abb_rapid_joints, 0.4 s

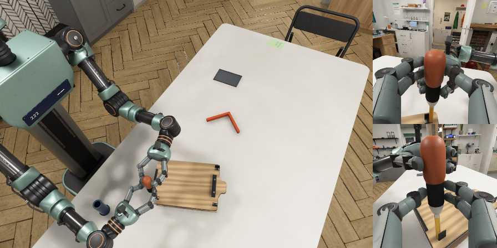R joints 36 6 57 95 -86 3, 632 -64 205, 13 99 -1, 99 -13 1, 26, tips 0 -21 145, 12 22 147, -12 23 147. L joints 33 -8 73 77 -77 17, 632 -51 253, 21 -98 -5, -98 -21 0, 27, tips 0 22 145, 12 -23 146, -12 -23 146. Torso joints 671. Base. Camera 949 -234 1088, -32 46 -83, 86 51 -5
T_ROB_R: MoveAbsJ [36.1,6.4,57.1,94.6,-85.8,2.7], vmax, fine, tool0;
T_ROB_R: g_MoveTo 26.2;
T_ROB_R: Set_thumb [0.0,-20.8,145.5];
T_ROB_R: Set_index [11.5,22.4,146.6];
T_ROB_R: Set_middle [-11.5,22.6,146.6];
T_ROB_L: MoveAbsJ [32.8,-7.8,72.8,76.7,-76.5,16.7], vmax, fine, tool0;
T_ROB_L: g_MoveTo 27.3;
T_ROB_L: Set_thumb [0.0,21.8,145.1];
T_ROB_L: Set_index [11.5,-22.5,145.9];
T_ROB_L: Set_middle [-11.5,-22.8,145.9];
Set_torso [671.1];
Set_base [0.0,0.0,0.0];

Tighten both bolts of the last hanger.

T_ROB_R: MoveAbsJ [35.9,6.4,57.9,94.4,-85.7,3.3], vmax, fine, tool0;
T_ROB_R: g_MoveTo 44.3;
T_ROB_R: Set_thumb [0.0,-30.6,145.3];
T_ROB_R: Set_index [11.5,30.8,146.6];
T_ROB_R: Set_middle [-11.5,31.0,146.7];
T_ROB_L: MoveAbsJ [32.7,-7.8,73.4,76.8,-76.6,17.1], vmax, fine, tool0;
T_ROB_L: g_MoveTo 12.7;
T_ROB_L: Set_thumb [0.0,-11.9,127.3];
T_ROB_L: Set_index [11.5,3.7,134.7];
T_ROB_L: Set_middle [-11.5,3.8,135.3];
